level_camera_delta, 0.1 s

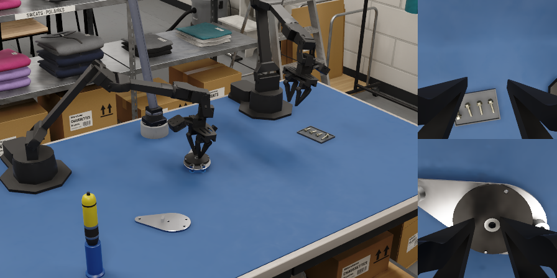R -29 980 1836, -11 99 -2, 50 3 -86, 26. L 304 872 2027, -16 98 -10, -48 1 88, 40. Camera 1016, 0 45 89, 100 -1 0

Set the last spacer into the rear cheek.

R500500500500500500505
